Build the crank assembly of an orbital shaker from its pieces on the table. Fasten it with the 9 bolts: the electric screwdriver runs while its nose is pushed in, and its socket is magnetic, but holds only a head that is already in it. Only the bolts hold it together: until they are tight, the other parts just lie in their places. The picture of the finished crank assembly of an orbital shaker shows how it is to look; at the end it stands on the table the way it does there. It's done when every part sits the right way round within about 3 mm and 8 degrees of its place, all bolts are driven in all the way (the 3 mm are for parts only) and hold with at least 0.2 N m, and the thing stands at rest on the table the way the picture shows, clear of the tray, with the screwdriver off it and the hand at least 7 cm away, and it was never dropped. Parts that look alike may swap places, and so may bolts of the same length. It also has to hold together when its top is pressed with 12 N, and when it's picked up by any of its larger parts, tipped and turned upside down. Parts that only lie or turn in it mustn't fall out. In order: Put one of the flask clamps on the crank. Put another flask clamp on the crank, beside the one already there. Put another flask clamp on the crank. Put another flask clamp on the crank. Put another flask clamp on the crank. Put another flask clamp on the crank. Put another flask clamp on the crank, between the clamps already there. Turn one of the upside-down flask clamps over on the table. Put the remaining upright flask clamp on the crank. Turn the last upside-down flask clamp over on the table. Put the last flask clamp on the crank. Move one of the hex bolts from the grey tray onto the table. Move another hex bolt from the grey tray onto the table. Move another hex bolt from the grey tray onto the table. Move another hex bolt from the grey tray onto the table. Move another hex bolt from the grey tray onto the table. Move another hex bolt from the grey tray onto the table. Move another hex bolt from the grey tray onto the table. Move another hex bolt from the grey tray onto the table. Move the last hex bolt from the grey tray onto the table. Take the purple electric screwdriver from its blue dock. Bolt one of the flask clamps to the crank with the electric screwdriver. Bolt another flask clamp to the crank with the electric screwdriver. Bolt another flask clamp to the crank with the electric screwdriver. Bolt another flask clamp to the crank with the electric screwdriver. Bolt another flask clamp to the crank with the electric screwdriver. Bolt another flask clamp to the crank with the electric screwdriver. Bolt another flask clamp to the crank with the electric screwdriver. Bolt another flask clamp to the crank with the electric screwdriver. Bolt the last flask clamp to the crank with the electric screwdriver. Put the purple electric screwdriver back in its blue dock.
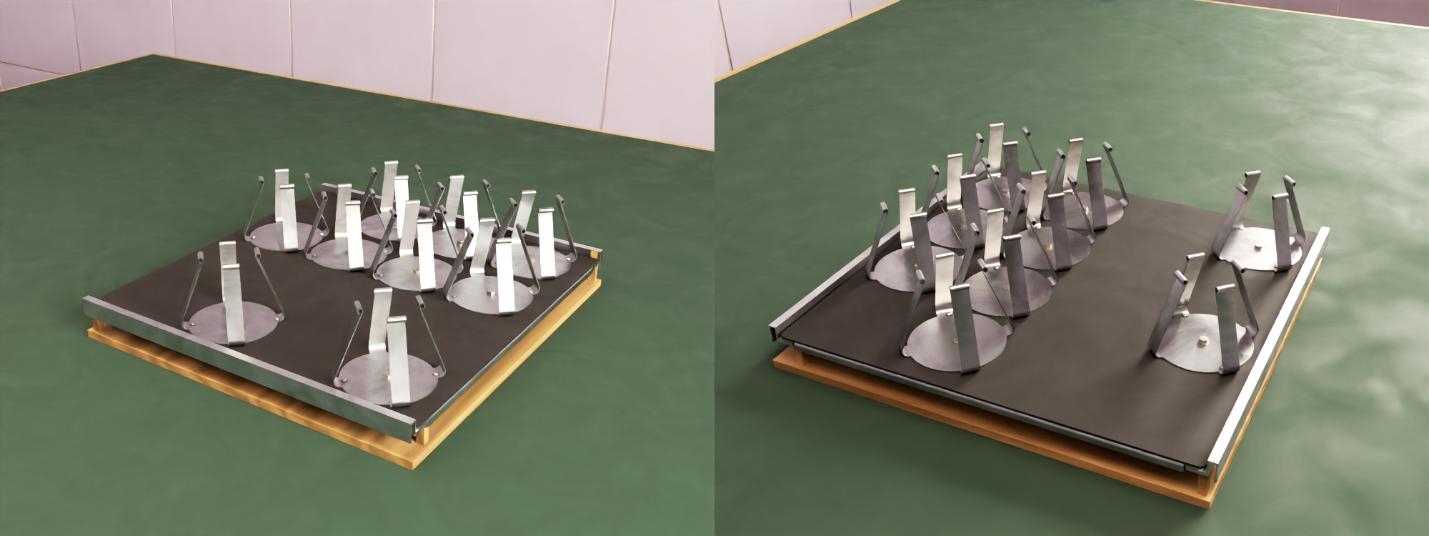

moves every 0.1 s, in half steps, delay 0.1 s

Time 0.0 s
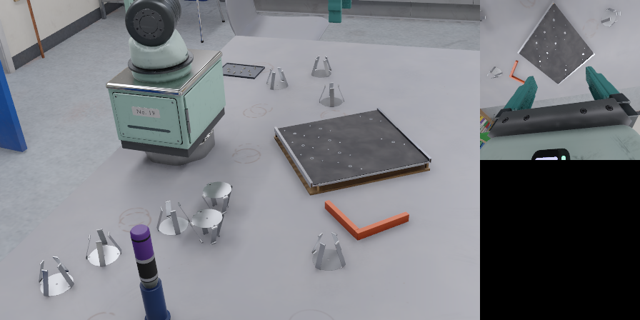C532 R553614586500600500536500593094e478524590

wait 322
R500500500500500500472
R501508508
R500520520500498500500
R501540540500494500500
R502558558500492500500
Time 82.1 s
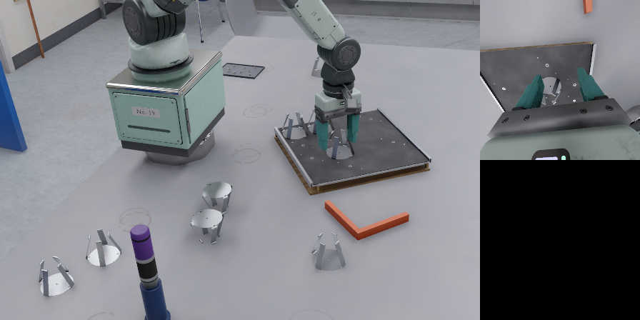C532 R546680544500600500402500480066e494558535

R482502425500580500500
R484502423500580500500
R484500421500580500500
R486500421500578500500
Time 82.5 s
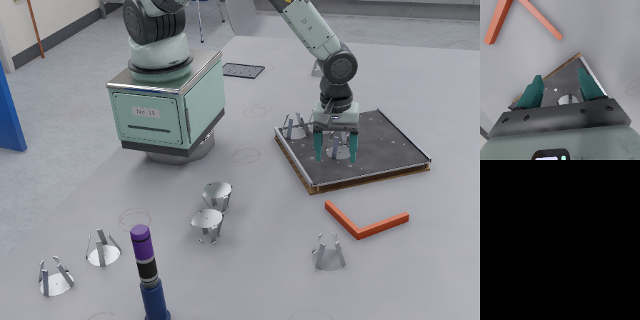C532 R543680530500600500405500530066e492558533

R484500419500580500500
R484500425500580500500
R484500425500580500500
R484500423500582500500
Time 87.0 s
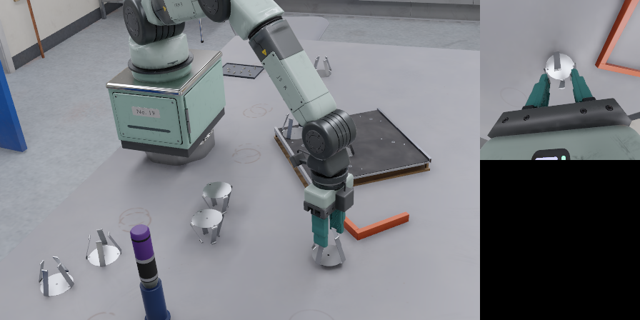C532 R532689476500600500568500573042e492577521

R498480498
R500492500
hold
hold
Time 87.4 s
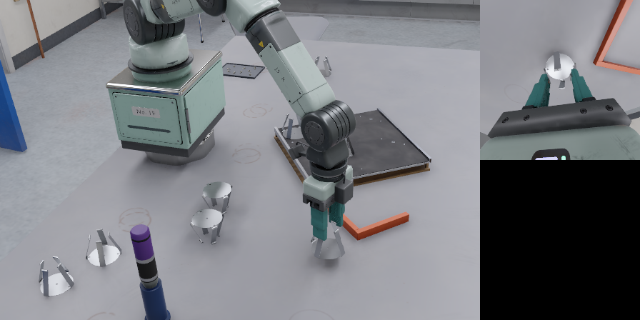C532 R532685475500600500568499573042e490574522

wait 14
R501498514500494500500
R500496532500484500500
R500494558500470500500
R498494582500460500500
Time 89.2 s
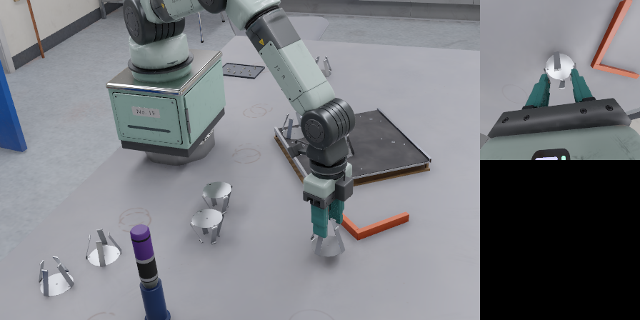C532 R532685478500600500564499576042e490572523

R498492600500450500500
R497490611500446502500
R497488613500444502500
R497488613500444500500
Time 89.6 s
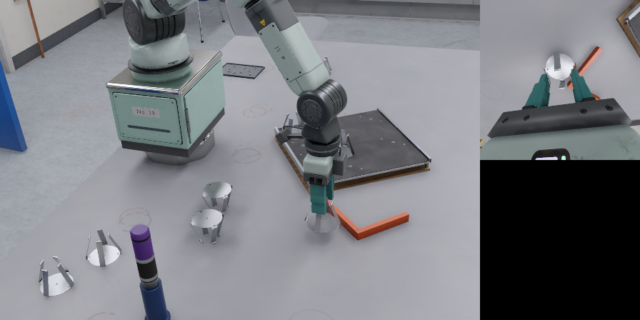C532 R531683500500600500532500595042e490559531

R497488615502444500500
R497488613502446500500
R499488614500444500500
R501488616500442500500
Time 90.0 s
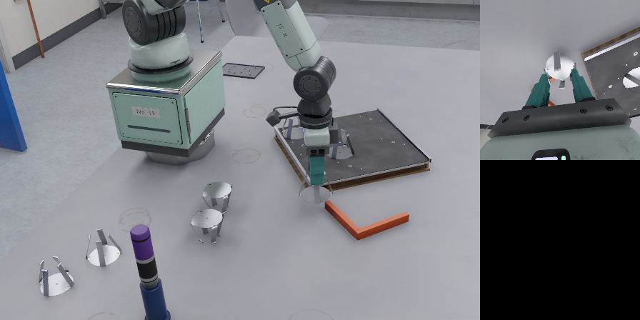C532 R531681523501600500493500600042e492551541

R499490612500444502500
R499490612500446502500
R497488613500446500500
R497488615502444500500
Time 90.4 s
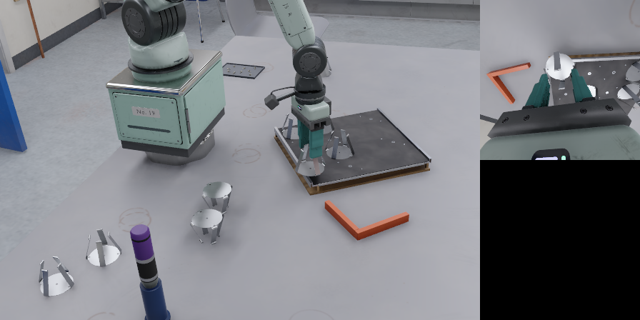C532 R530678547500600500454500589042e496545553

R499490610502446500500
R499492610500446500500
R497502594500454500500
R500512578500462500500
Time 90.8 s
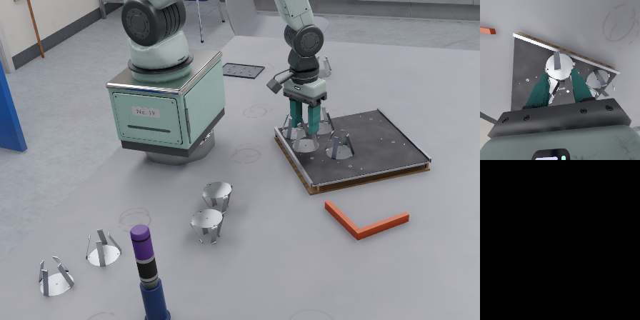C532 R530676569500600500424500565042e500542566

R500520550502476502500
R500526530500486500500
R501520512
R500510504500498500500
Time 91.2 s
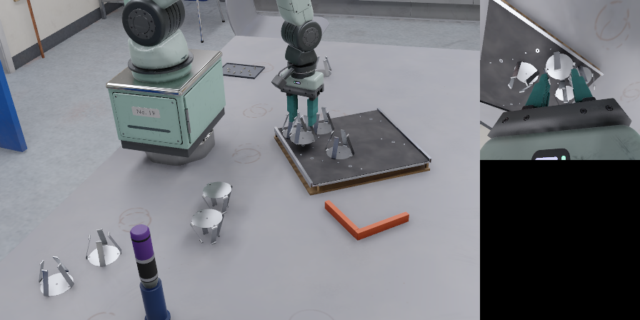C532 R529681579500600500415500553042e505545572

hold
hold
hold
hold
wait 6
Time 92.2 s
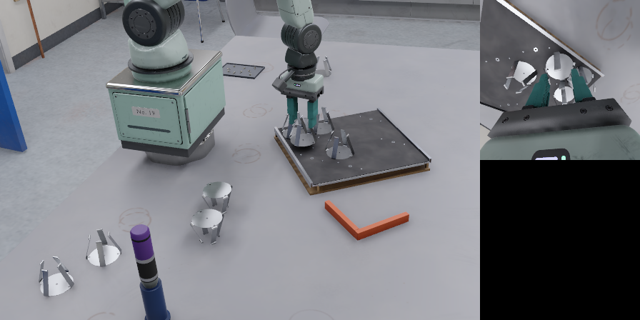C532 R529681579500600500415500552042e505545571

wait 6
R500506500
R500514502
R500518502
R500516502
R502510500
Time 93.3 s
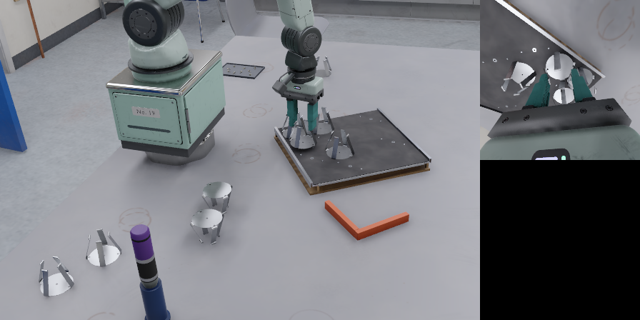C532 R529684579500600500415500552042e508547573

R502508500
hold
hold
hold
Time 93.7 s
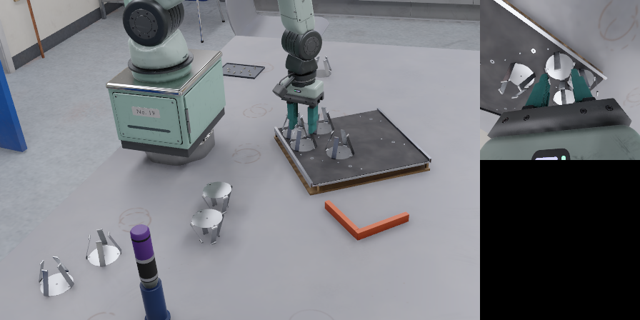C532 R530685579500600500415500552042e509548573

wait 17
R500502500500500498514
R500502500500500498511
hold
hold
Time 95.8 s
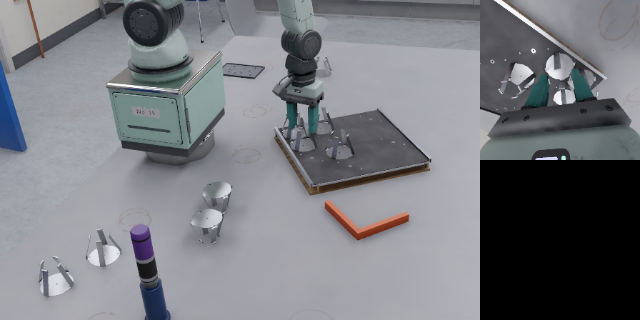C532 R530686579500600500415500553053e509548574

R500494500
R500478502
R500460504
R498450504
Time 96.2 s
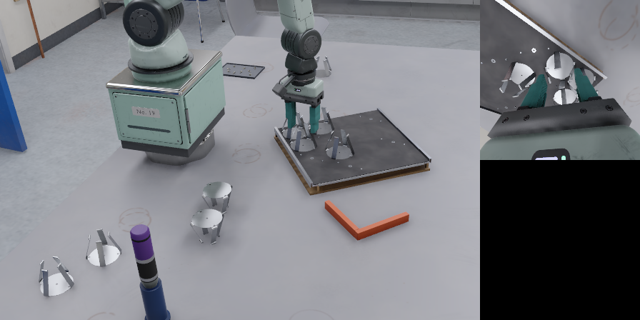C532 R530683579500600500415500552053e506545572

R501454512500502502512e460470481
R507466536500504502500
R515478565500508500500
R521488593500510500500
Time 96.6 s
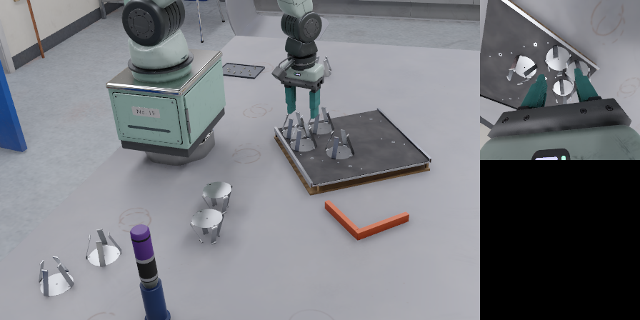C532 R531674584500600500416500554062e501540574

R526496604500512500500
R527498610502514500500
R525500610502514500500
R523500611500514500500
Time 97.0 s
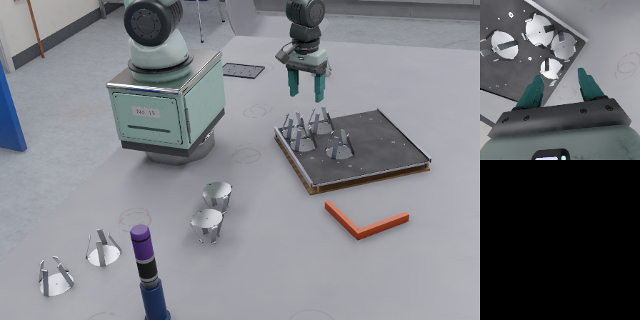C532 R535673605500600500421500562065e505542588

R523502611500512500500
R523502615500512500500
R523502613500514500500
R525500614500514500500
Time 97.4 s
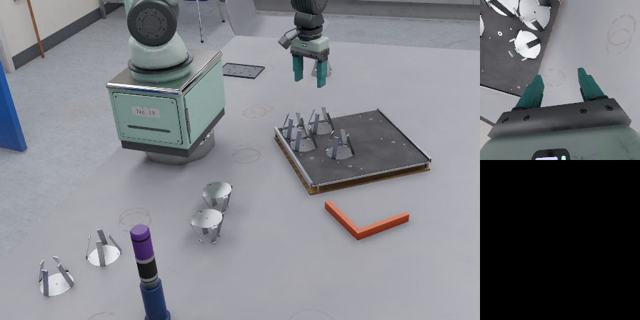C532 R539673625500600500426500568065e508544599

R525500612502512500500
R525500612502512500500
R525500612500512498500
R529500610500512498500
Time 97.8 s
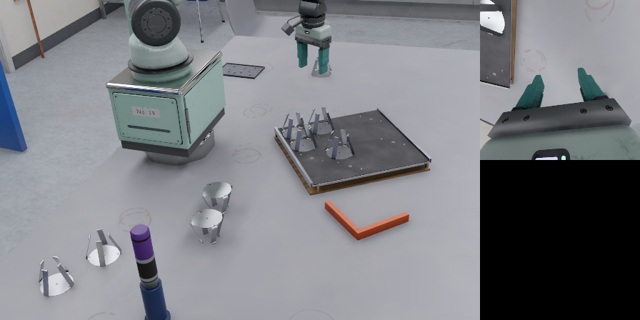C532 R545673652499600500434500575065e511552616

R529502612502514500500
R529502614502514500500
R525502610500512500500
R525502612500512498500
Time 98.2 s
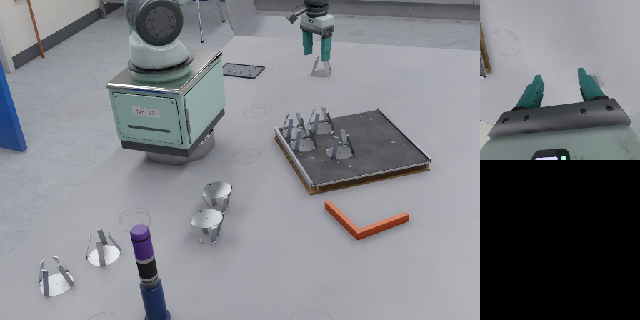C532 R549674671499600500441500580065e512558626

R526502606500514500500
R524504604502512500500
R521512595502512500500
R516528575500508498500
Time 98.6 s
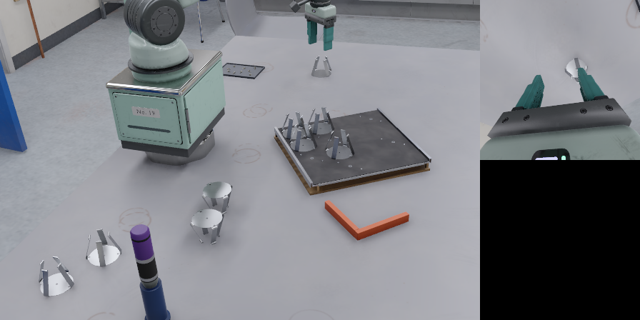C532 R555674697499600500449499586065e512575643

R512540547500506498500
R506540526
R505530510
R502518504
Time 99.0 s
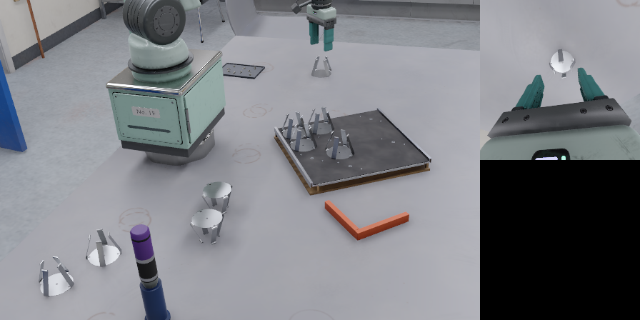C532 R556681705500600500452500588065e512585648

R500506500
hold
hold
hold
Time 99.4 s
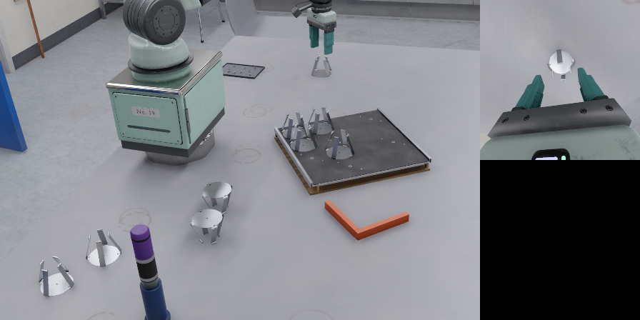C532 R557683706500600500452500588065e512586649

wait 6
R500500500500500500494
R502510502
R502526504
R502536504500502500500
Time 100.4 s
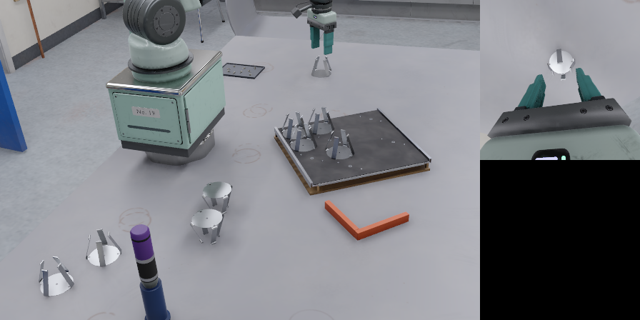C532 R557684706500600500452500588059e512587649

R502536504
R500532504500502500500
R500528502
R500516502
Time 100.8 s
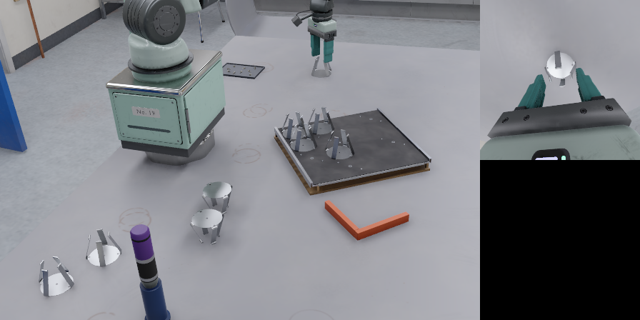C532 R557691707500600500453500588059e512593650

hold
R500500500
R500500498500500500460
R500500500500500500460
R500500500500500500460
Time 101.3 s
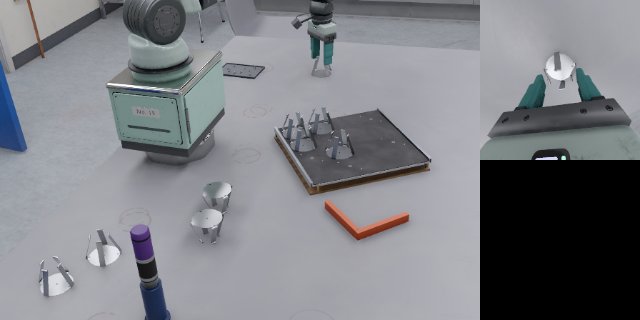C532 R557693707500600500453500588059e513595651

R500500500500500500460
R500500500500500500490
R500500500500500500490
R500500500500500500490
R500488500
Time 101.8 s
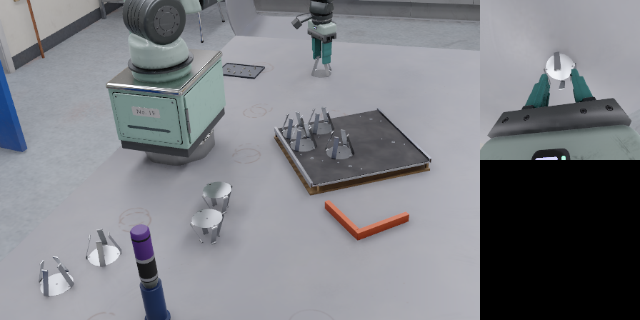C532 R557693707500600500453500588043e513595651

R500472500
R500462500
R498466500
R498474500
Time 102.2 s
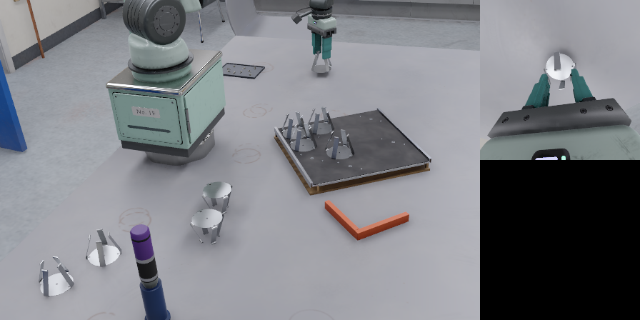C532 R557687707500600500453500588043e512591650

hold
hold
hold
hold
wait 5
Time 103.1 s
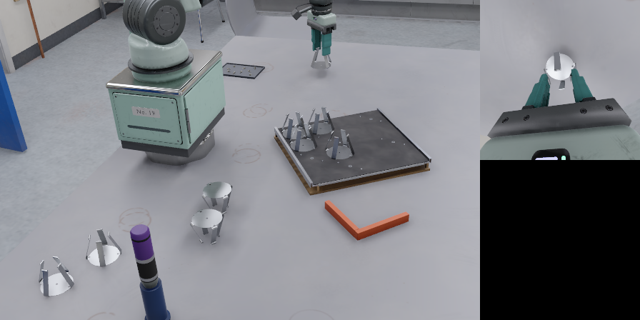C532 R557685707500600500453500588043e512589650

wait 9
R502492496500502500500
R501478488500506500500e505478486
R501468466500516500500
R497470438500530500500
R497476412500542500500
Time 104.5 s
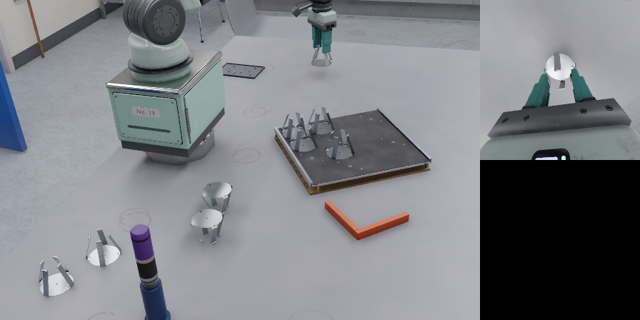C532 R557682704500600500458500591043e513584647

R498480400500548500500
R499484390500552502500
R497486388500552502500
R497486388498552500500
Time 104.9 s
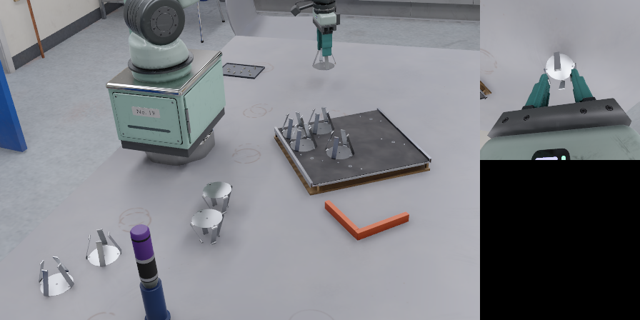C532 R557677681500600501494499600043e512565634

R497486390498552500500
R496488398500550502500
R498488396500550500500
R500488392500552500500
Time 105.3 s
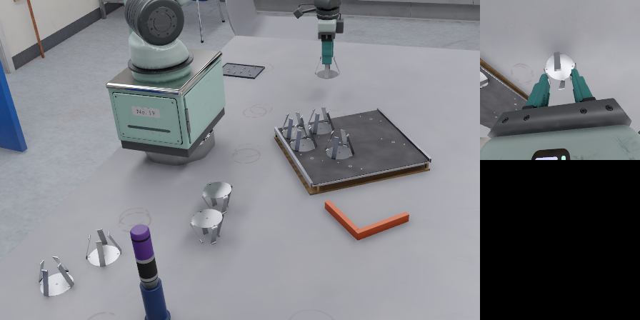C532 R556675659500600501530499595043e511555624

R498490398500550500500
R498490394498552502500
R496490394498552502500
R497488390500552500500
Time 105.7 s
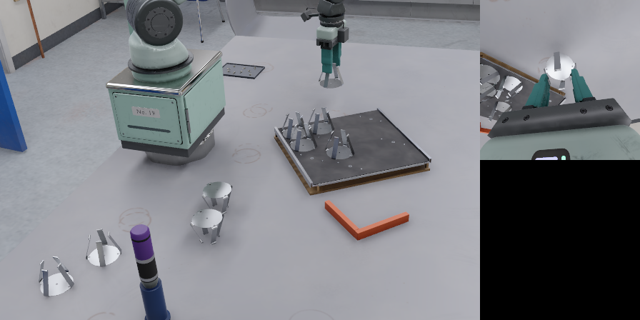C532 R556673640500600500559500581043e509551618

R499490386500552500500
R499488388500550500500
R497488390498550500500
R498486396498550500500
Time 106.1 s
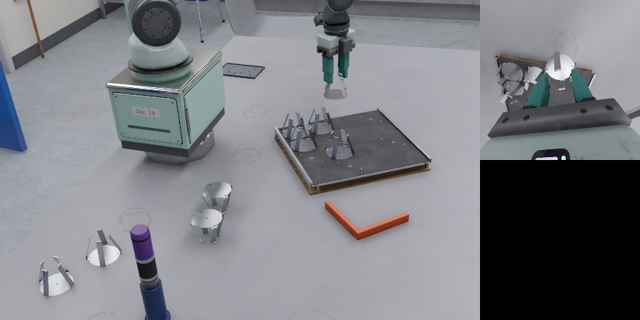C532 R556670614500600501586500550043e508545605

R500488392500552500500
R500488396500552500500
R500488394500552500500
R498490394500550500500e498496450
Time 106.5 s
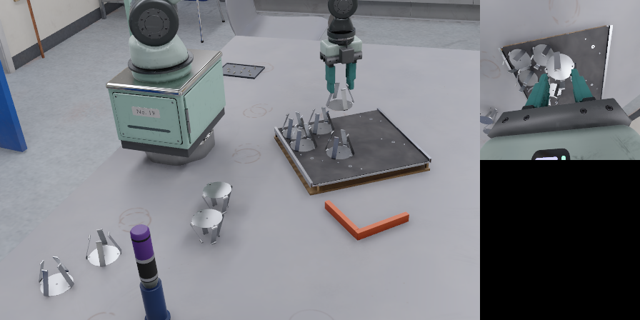C532 R556668595500600500598500520043e507544598

R498492394500550500500
R496492394498552500500
R498488394498552500500
R498494398500548500500
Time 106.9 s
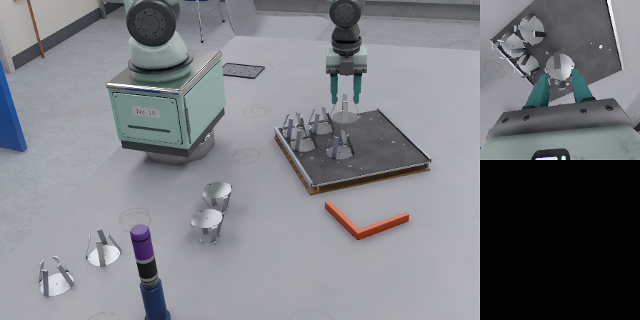C532 R555666574500600500599500484043e507543589

R497510406500544500500
R496528426500534500500
R498542446498524500500
R500550472500514500500
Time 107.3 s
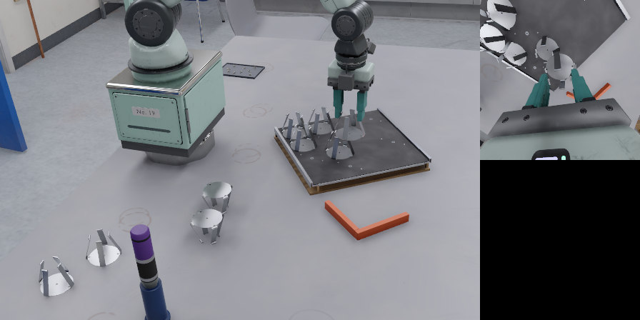C532 R555669553500600500588500452043e511548580

R499556486500508500500
R502552494
R502544498
R502526500
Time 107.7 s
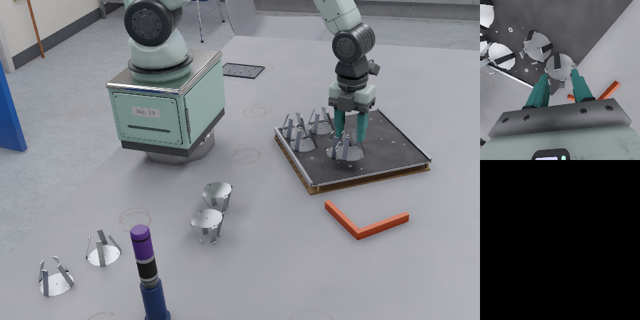C532 R555678550500600500585500448043e515554577

hold
R500502500
hold
hold
hold
